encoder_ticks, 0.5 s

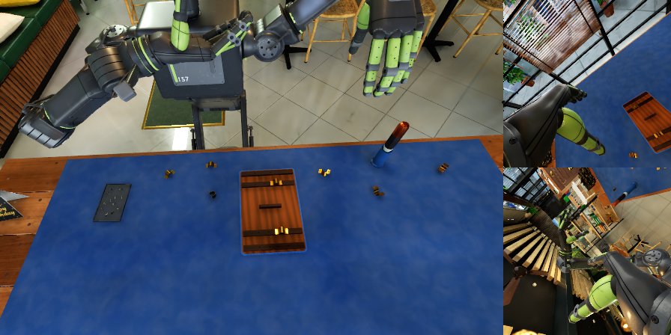R joints 86 23 -55 110 -37 25 -47, 325 114 629, -26 58 77, -7 78 -62, 96, tips 15 -12 123, 21 106 124, 4 106 125, -13 107 122, -28 104 102. L joints 4 127 33 94 120 -83 22, 387 362 537, 0 -1 -100, -100 0 0, 96, tips 15 12 123, 21 -106 124, 4 -106 125, -13 -107 122, -28 -104 102. Torso joints 392. Base. Camera 769 155 824, -53 0 -85, 4 100 -2
3024,2314,1426,3298,1626,2328,1512,96,15,-12,123,21,106,124,4,106,125,-13,107,122,-28,104,102,2094,3488,2418,3112,3411,1108,2297,96,15,12,123,21,-106,124,4,-106,125,-13,-107,122,-28,-104,102,392,0,0,2048

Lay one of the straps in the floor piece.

2827,2372,1512,3424,1893,1905,1808,96,15,-12,123,21,106,124,4,106,125,-13,107,122,-28,104,102,2094,3488,2418,3111,3411,1108,2297,96,15,12,123,21,-106,124,4,-106,125,-13,-107,122,-28,-104,102,392,0,0,2048
